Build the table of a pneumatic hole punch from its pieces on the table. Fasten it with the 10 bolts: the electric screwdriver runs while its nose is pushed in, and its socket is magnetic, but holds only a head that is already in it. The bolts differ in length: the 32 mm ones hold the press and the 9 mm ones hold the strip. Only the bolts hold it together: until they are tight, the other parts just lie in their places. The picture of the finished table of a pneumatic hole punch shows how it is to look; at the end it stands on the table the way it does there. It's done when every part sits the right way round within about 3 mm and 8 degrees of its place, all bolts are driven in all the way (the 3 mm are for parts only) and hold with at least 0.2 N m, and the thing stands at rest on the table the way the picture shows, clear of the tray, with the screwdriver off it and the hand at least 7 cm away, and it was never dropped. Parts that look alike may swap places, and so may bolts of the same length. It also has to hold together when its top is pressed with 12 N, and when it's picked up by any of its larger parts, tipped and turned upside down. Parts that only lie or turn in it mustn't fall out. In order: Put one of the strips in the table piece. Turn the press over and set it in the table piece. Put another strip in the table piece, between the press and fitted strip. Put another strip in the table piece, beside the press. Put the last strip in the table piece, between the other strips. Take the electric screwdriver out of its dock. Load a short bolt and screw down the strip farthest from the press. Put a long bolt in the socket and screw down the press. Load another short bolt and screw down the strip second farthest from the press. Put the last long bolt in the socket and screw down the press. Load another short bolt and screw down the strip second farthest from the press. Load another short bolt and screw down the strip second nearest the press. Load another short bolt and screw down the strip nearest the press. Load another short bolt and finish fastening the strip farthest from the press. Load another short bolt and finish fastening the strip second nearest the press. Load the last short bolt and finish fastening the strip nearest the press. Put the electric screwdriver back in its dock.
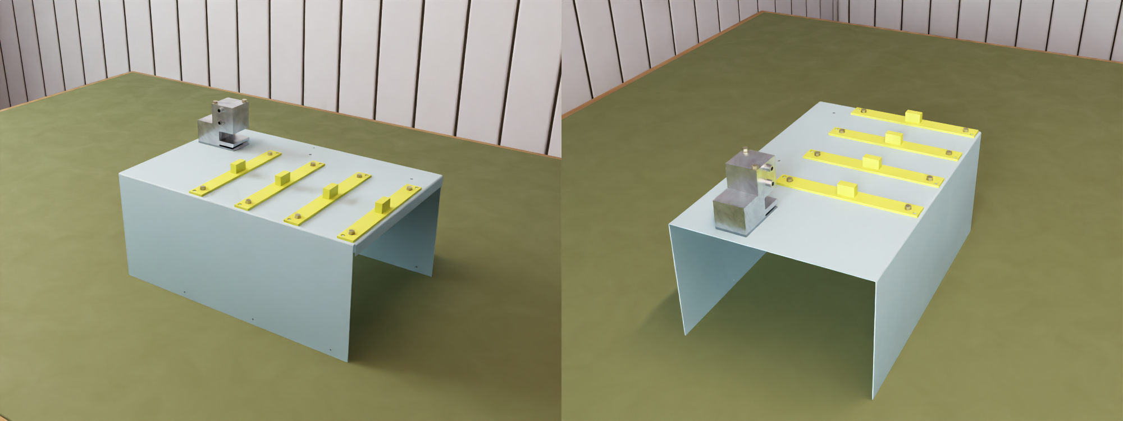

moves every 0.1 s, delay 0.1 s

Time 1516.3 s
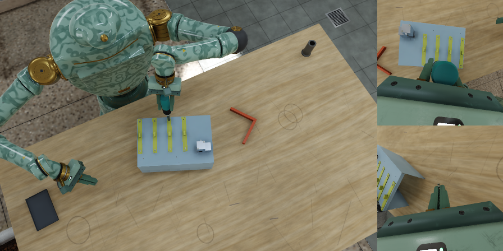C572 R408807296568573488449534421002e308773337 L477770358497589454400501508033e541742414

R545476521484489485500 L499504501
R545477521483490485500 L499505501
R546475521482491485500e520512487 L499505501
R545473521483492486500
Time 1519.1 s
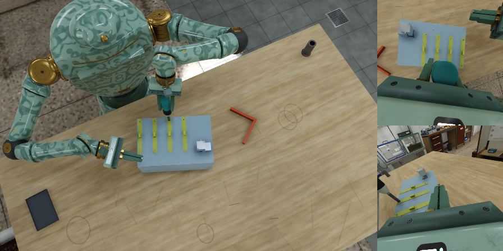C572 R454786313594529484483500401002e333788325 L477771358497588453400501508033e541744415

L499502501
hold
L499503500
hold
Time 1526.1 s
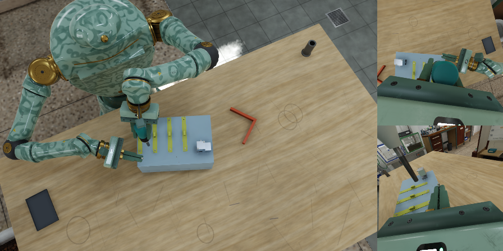C572 R455786313594529484483500401002e333788325 L459741318497589455400501508033e507726385

L491498483
L494500490
L497499495
hold
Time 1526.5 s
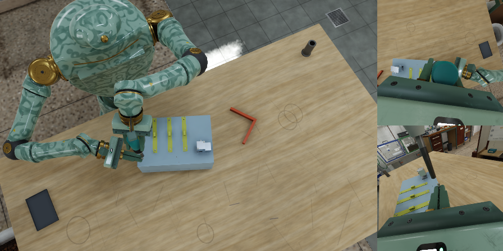C572 R455786313594529484483500401002e333788325 L456741312497589454400501508033e502727382

hold
hold
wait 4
R500499501500500500508
hold
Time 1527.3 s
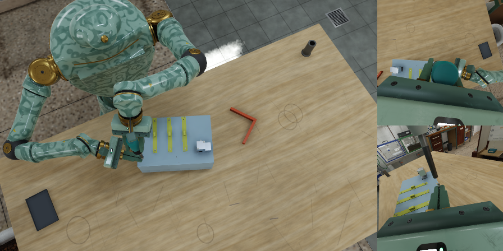C572 R455786313594529484483500401002e333788325 L456741311497589454400501508033e502727382

hold
hold
hold
hold
R500500501500500500508
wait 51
L499499501
L499500501
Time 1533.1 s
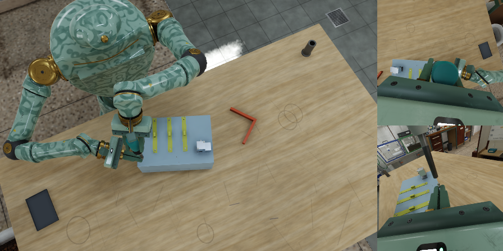C572 R455786313594529484483500401002e333788325 L456741311497589454400501508033e502727382

L499503501
L499505501
L498506501
R499498501 L498505501
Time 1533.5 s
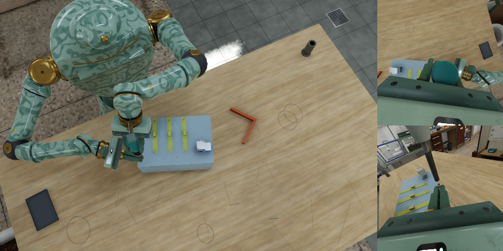C572 R455786313594529484483500401002e333788325 L455743311497589454400501508033e503728382

L499503501
L499501501
hold
L499500500
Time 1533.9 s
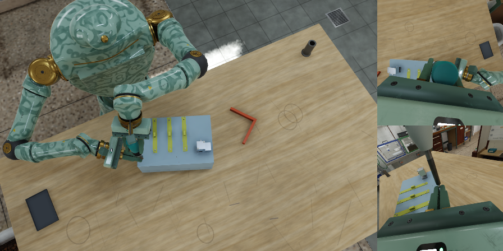C572 R454786313594530484483500401002e333788325 L455745311497589454400501508033e503729381

L500500500
L501500500
L502500501
R500498501 L502500502
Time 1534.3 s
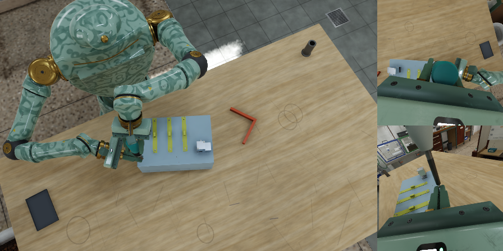C572 R455786313594530484483500401003e333788325 L455745311497589454400500508033e503729381

L501500503
L500501503
L498501503
L497500502
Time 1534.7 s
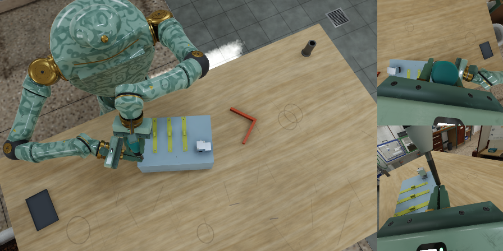C572 R455786313594530485484500401003e333788325 L455746311497588453400501508033e504730382

L496499501
L497499500
L499499500
L501499500
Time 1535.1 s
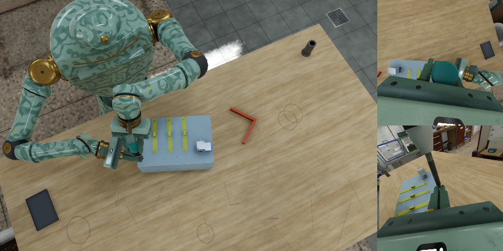C572 R454786313594530484483500401002e333788325 L454746311498589454400502508033e503729381

L502500501
L503500502
L502500503
L500502502
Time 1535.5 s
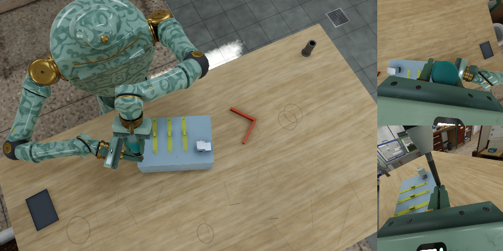C572 R455786313594530484484500401003e333788325 L455746311496589454400500508033e504730381

R500498500499501497500
R500498500498501492500 L498501501
R501498501498500488500 L498500502
R501498501498500487500 L498499502
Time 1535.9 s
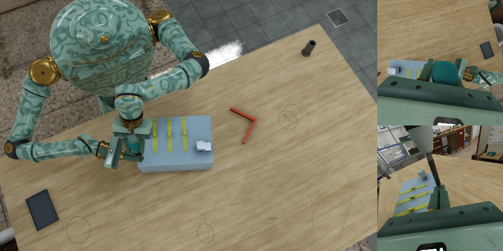C572 R455786313596523483483500401003e333790326 L455746311497588453400501508033e505730381

R501498501497500487500
R501498500497500487500
R501498500498500490500 L499501501
R500498500499500495500 L499503501
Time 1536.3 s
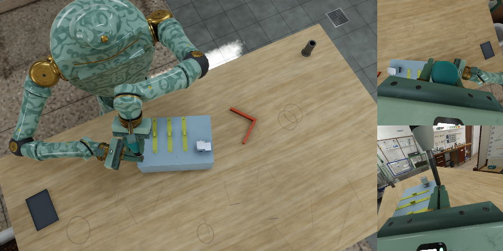C572 R455786313598505483483500401003e332799331 L455746311498588453400502508033e504729381

R500498501500500498500 L499504501
L500504501
L500503501
hold
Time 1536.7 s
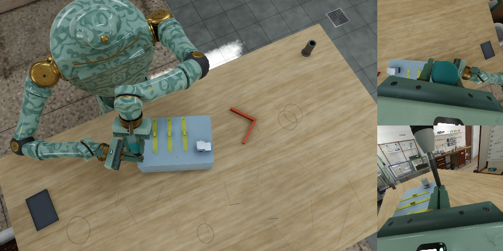C572 R455787313599503483483500401003e332801332 L455747311497588453400501508033e505730381

hold
hold
L500500501
L500498500
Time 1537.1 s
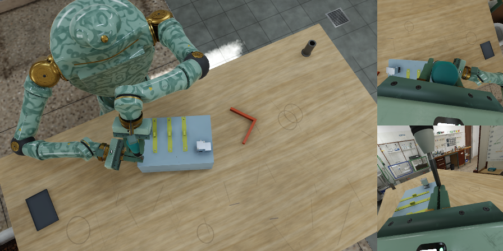C572 R455787313598503483483500401003e332802333 L455747311497589454400501508033e505730381

L500496500
L499496501
hold
L500499501
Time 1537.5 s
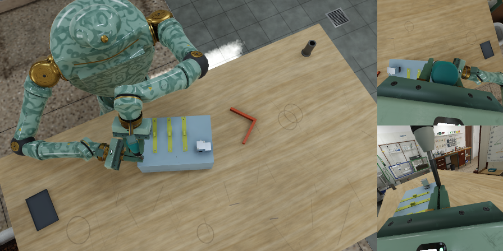C572 R455786313599502483483500401003e332801332 L455746311497589454400501508033e504729381

hold
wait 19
R500499501500500500514
R500499501500500500507
hold
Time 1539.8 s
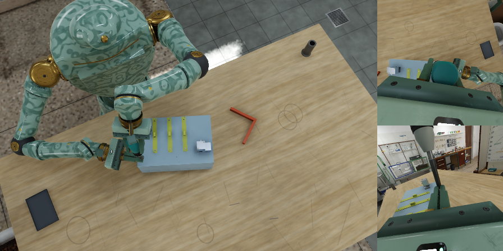C572 R456786313599502483483500401016e332802332 L455746311497589454400501508033e504730381

hold
R498500501
R496500502
R489501502500501501500
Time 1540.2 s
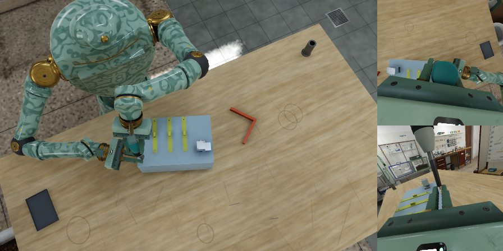C572 R455786313599502483483500401009e331802333 L455747311497589454400501508033e504730381

R481502501500501504500e480486503
R471502499501502508500
R462501498502504513500
R455502495503506516500 L500497502
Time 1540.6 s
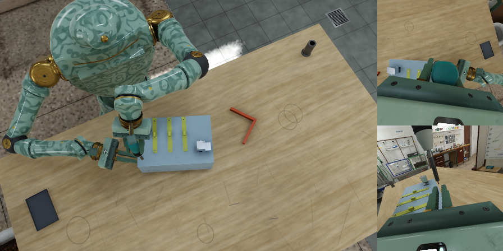C572 R447787313598508481481500402009e324796334 L455746311497589454400501508033e504730381

R450504492503506519500 L501495503
R448505491503507521500 L506497509
R449505492504507521500 L514502518
R449504493504507521500 L521505527
